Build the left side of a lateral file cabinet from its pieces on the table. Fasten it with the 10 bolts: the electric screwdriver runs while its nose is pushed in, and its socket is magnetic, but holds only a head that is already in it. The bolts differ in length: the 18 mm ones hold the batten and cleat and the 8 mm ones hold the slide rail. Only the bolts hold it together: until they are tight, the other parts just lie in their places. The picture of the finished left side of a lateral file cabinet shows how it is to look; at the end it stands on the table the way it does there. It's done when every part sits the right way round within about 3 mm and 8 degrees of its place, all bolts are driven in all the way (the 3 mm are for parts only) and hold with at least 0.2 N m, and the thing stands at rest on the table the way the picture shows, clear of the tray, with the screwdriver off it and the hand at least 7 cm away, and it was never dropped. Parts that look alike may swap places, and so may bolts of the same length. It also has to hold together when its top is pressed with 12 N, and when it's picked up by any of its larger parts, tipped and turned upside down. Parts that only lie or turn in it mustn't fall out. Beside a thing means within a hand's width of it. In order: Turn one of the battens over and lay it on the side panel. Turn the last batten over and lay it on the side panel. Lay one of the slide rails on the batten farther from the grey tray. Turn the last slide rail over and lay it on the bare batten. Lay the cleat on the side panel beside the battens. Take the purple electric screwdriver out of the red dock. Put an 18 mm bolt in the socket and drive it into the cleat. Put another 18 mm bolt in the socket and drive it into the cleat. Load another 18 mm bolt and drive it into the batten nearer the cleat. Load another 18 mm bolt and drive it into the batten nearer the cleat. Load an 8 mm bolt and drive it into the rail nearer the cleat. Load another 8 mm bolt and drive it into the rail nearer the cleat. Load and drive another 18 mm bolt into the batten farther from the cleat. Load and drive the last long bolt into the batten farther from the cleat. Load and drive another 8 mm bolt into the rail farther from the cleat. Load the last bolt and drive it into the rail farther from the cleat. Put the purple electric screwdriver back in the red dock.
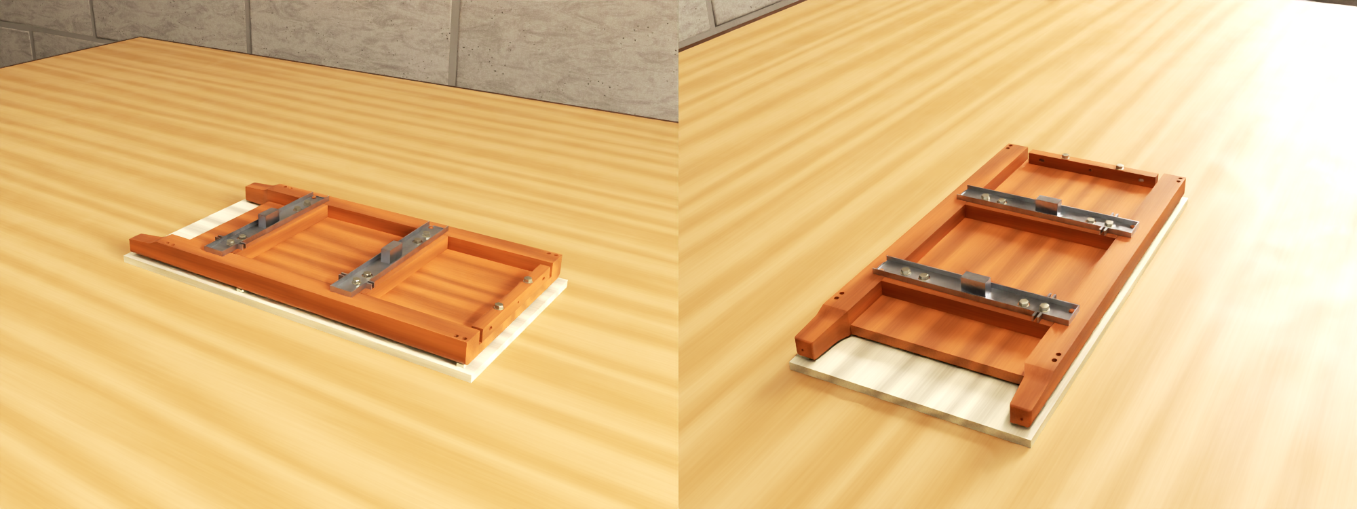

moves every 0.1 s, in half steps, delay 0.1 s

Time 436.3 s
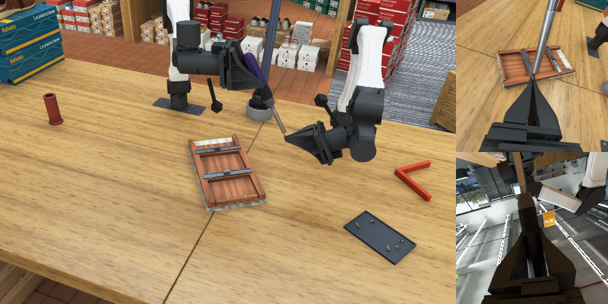C537 R525600458598492480520495598027 L541641453413547516514493599001

L502486499
L500486500
L496488501
L494490502
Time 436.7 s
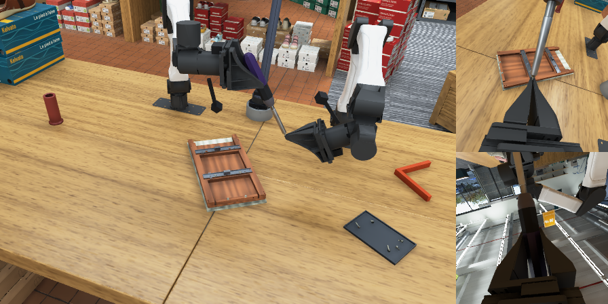C537 R525600458598492480520495598027 L541640453413547516514493599001

L496490499
L492490501
L492490503
R499472504 L491490503496500501500
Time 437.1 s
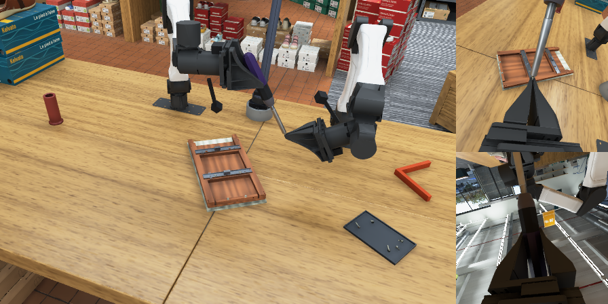C537 R525600458598492480520495598027 L540639453414548516514492599001

R502478506491500499500 L493490505497502497500
R504486505493500498500 L493490505495502491500
R504486505493500498500 L494484502494502489500
R504482505493498498500 L494478500493502487500
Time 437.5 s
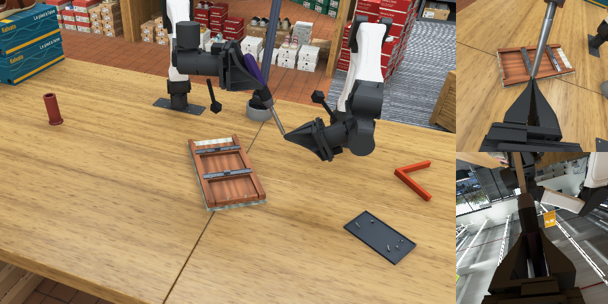C537 R525601458598492480520494598027 L540640454416553515513492599001

R502478506 L496478499493502487500
R504476505490500497500 L496480501493502487500
R504476505
hold
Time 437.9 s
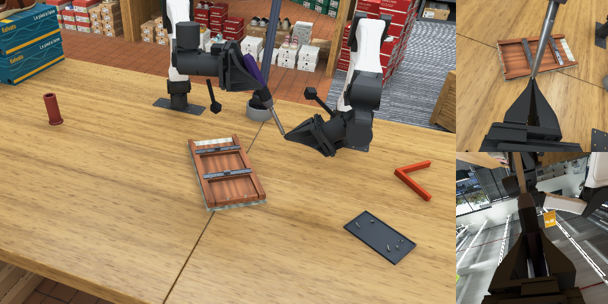C537 R525601458598492480520494598027 L541640454424564514513493599001

hold
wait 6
R504478505495504498500 L494478500
R506480506501512496500 L492474501497502510500
R506482506507522495500 L492474501
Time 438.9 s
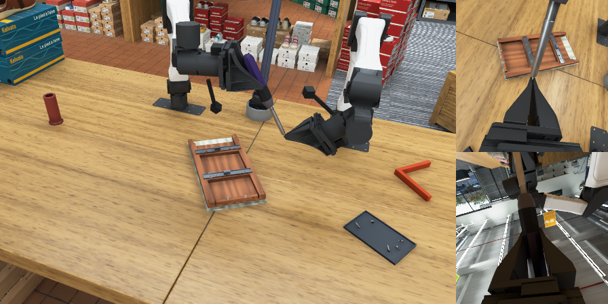C537 R525601458597492479520494598027 L541640454425565514513493599001

R508482504513530493500
R508480504514534493500
R508480504514534493500 L492476501
R508478504514534493500
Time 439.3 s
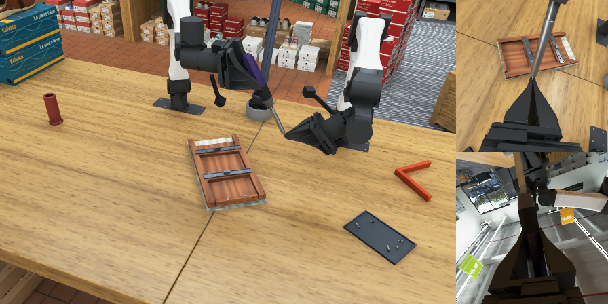C537 R525600458591493460539482590027 L541640454425565514513493599001

R508478504514534491500 L492476501
R508476506514534491500
R508474506514532491500
R510474503514532491500
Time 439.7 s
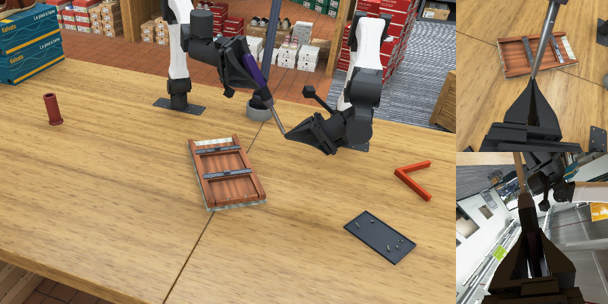C537 R524600457578498437559469574027 L541640454426565514513493599001

R508472504513532489500
R508472506513530489500
R508472506511528490500
R508472506505518490500
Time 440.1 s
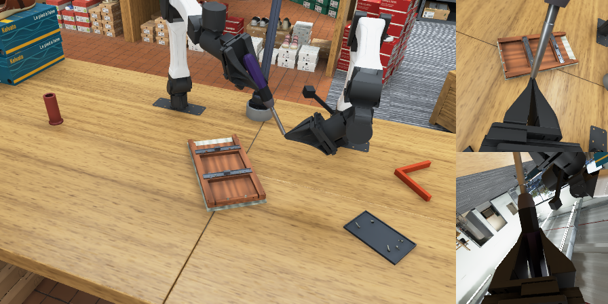C537 R524600457561506421574458553027 L541640454426565514513493599001

R508470506499506492500
R505456502490500491500 L494482502498502505500
R498434501481502490500 L500492500498500501500
R496418499476504487500 L504502501499498498500
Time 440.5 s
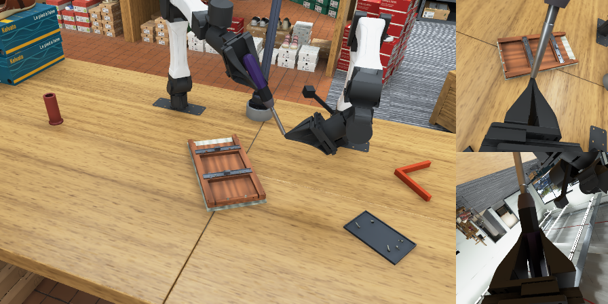C537 R524600456552509415578454543027 L541640454426565514513494599000

R496404499473504484500 L504508501500500494500
R494398502473504484500 L505510502
hold
hold
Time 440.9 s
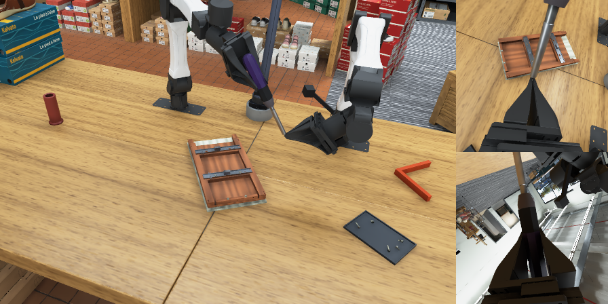C537 R524600456552509415578454542027 L541640453426566513513494599001

hold
R494398500
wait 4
R496412501474502486500 L503506501501500497500
R501432502480500490500 L499498503500500500514
R498436501481500490500 L498496501501500502513
R498436501 L500496500
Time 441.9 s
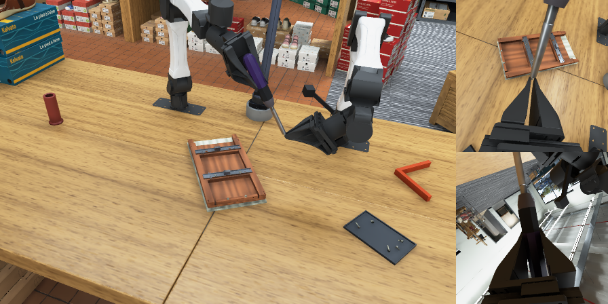C537 R524601456552510415578454542027 L541640454426566514513494599015

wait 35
L502496499
L516484498
R500436500480500490500 L530470496496502501500
R497452497480500499500 L521480486479518501500
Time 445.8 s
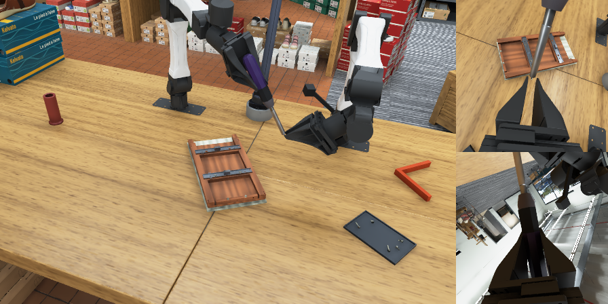C537 R524601456552510415578454542027 L542639454426566514513494599014

R495472493483500511500 L494504483459536504500
R494498489485500522500 L466532482446550504500
R488518483488502532500 L447548487437556503500
R488520483489500534500 L435558489432560505500
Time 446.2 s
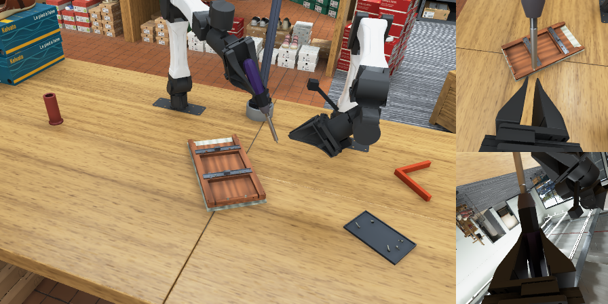C537 R523606456551517415583464543027 L542639451427567514533517593014

R489516487488496532500 L431562491432560507500
R494500489485496524500 L427564492433560509500
R497486491483496517500 L427564497433558509500
R502478493483498506500 L432562501438554510500
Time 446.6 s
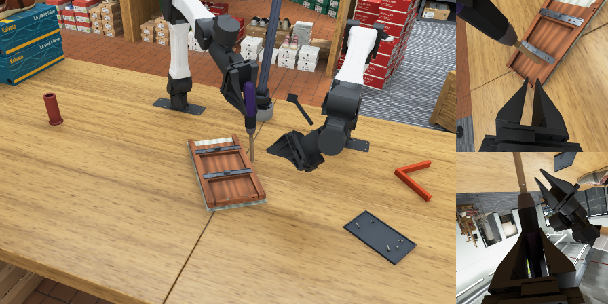C537 R519622455545535418589487543027 L528650450429569512563555555014

R507480495483498500500 L437558501444550509503
R511480500 L454558502460536506500
R511474500 L471556502473522503493
R509458497 L484556504485512501500
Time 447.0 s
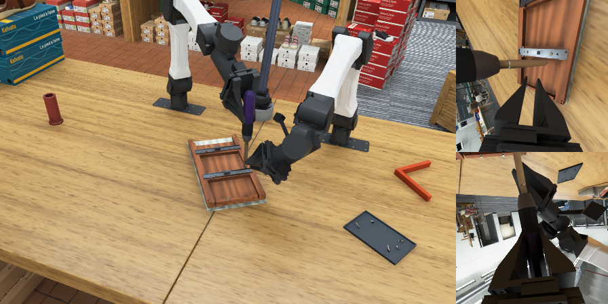C537 R519628457544538419589494545027 L516661450427568509569572508017

L494556502496506499492
L501550502
L499540504
L499524504
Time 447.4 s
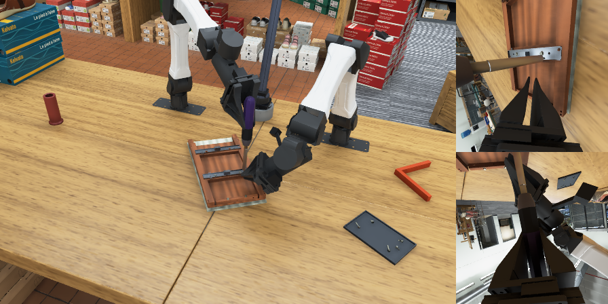C537 R519632458543540419589494545027 L514671450427568509568573500009

hold
L499508503
hold
hold
hold
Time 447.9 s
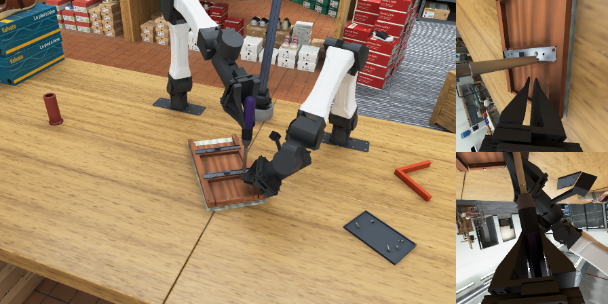C537 R519632458543540419589494545027 L514673450427568509568573500009

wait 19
R509430490
R511432494
R512436498
R512442498
R510444499
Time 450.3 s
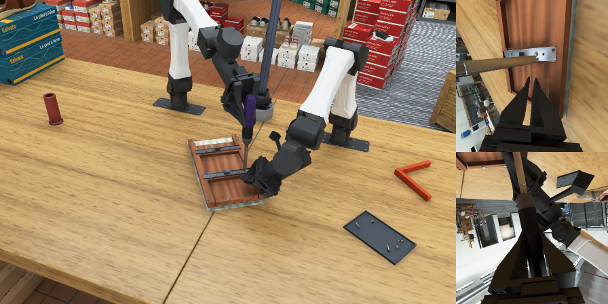C537 R519631459544539419589494545027 L514673450427568509568573500009

R507446495
R506446492
R507446489
R509444488
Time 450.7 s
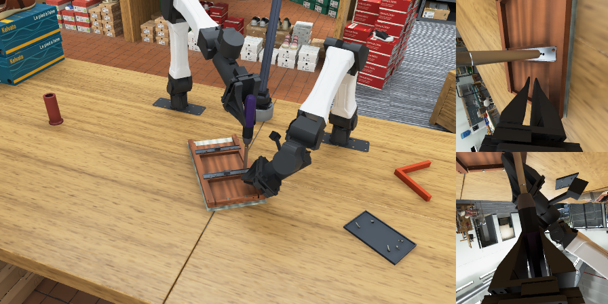C537 R519632461544539419589494545027 L514673450427568509568573500009

R508444487
R508442487
hold
hold
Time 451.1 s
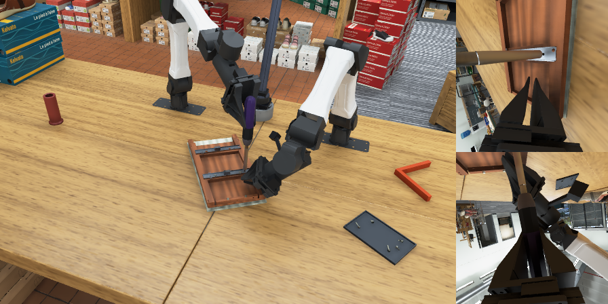C537 R519633460544539419589494545027 L514673450427568509568573500009

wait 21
R506440487
R504438488
R506438492
R504440492
hold
R508444487
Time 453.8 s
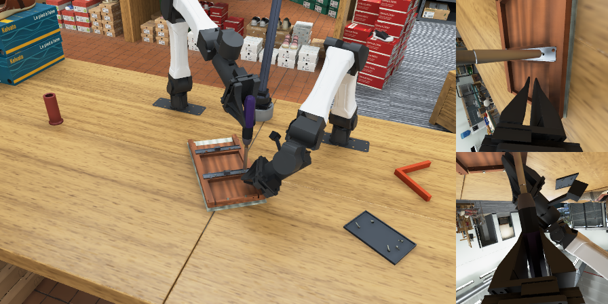C537 R519633461544539419589494545027 L514673450427568509568573500009

R509446484
R508446482
R512448481
hold
R510450481
hold
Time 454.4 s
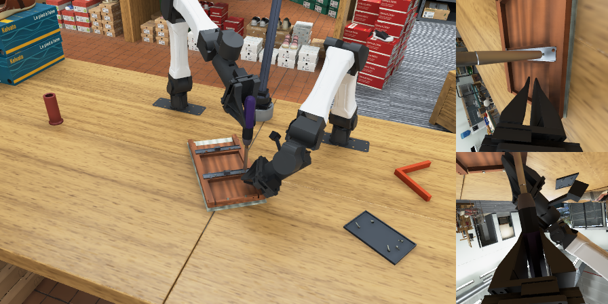C537 R519633461544539419589494545027 L514673450427568509568573500009

hold
hold
hold
hold
hold
hold
hold
hold
hold
hold
hold
hold
hold
hold
hold
hold
hold
hold
hold
hold
hold
hold
hold
hold
hold
hold
hold
R508448482
hold
R513450483
R512452481
hold
R513452483
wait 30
R509446484
R504440488
R503438490
R504438492
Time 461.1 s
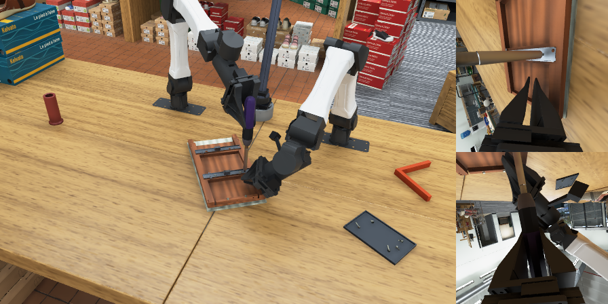C537 R519633461544539419589494545027 L514673450427568509568573500009

L501506502
R506442487
R509446484
R511446483
R508448480
R508448480
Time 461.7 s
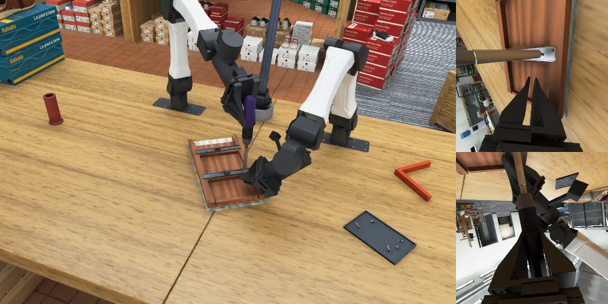C537 R519633461544538419589494545027 L514673450427568509568573500009

hold
R508446482
hold
hold
R510446481
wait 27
R509442484
R508438487
R505438490
R504438492
R506438492
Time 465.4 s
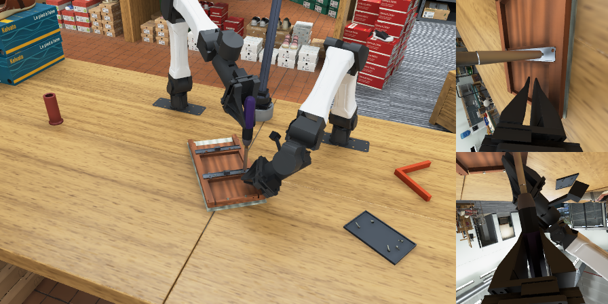C537 R519633461544539419589494545027 L514673450427568509568573500009

R506442487
R509444484
R511446483
R508448480
hold
R513446483
hold
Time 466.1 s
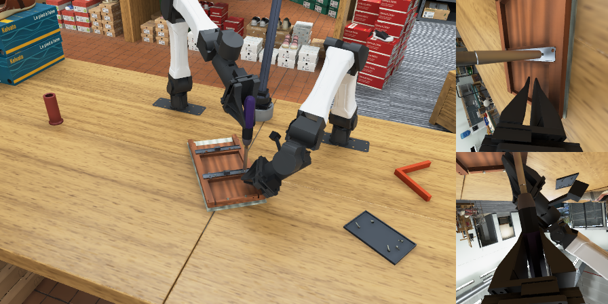C537 R519633461544539419589494545027 L514673450427568509568573500009

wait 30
R508436482
R509420484
R508414476
R503418461
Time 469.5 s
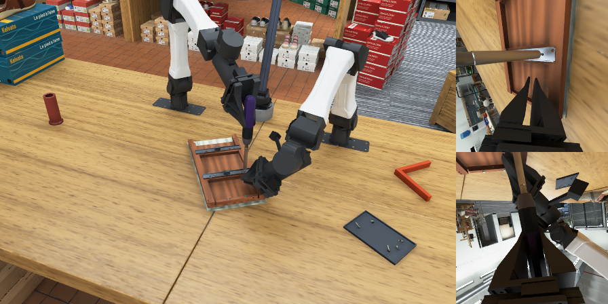C537 R519632461544539419589494545027 L514673450427568509568573500009

R507430466
R506444481
R507452491
R505452490
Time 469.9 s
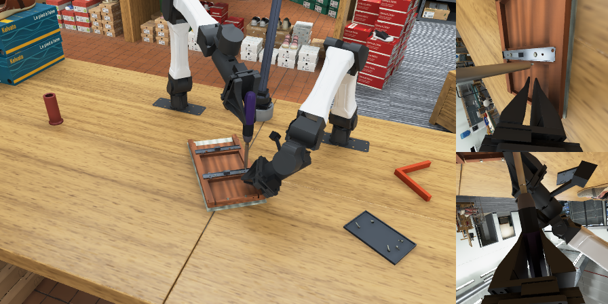C537 R519629458544538419589494545027 L514673450427568509568573500009

hold
hold
hold
hold
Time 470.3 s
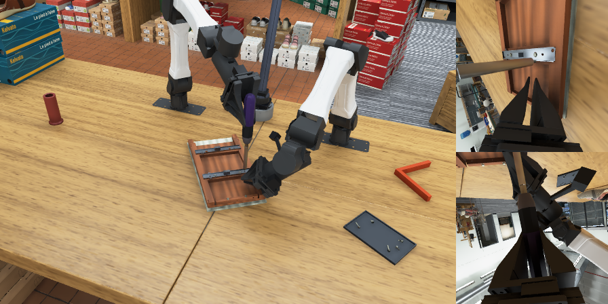C537 R519630458543539419589494545027 L514673450427568509568573500009

hold
hold
hold
hold
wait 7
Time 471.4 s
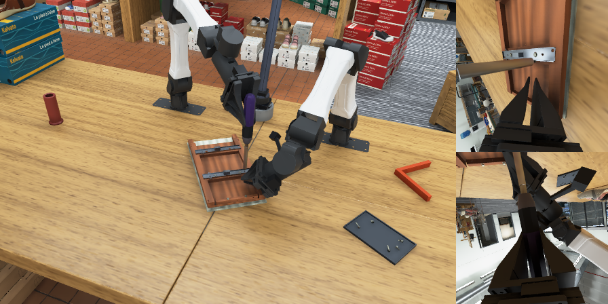C537 R519630458543539419589494545027 L514674450427568509568573500009

hold
hold
hold
hold
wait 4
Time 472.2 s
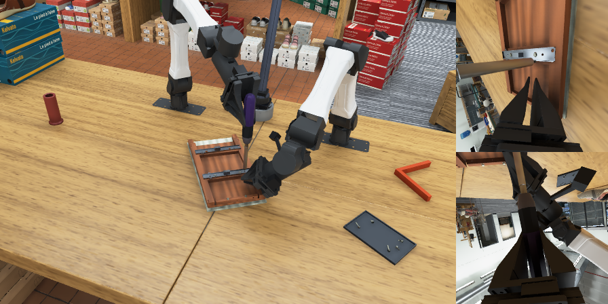C537 R519630458543539419589494545027 L514674450427568509568573500009

hold
hold
hold
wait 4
R507442489
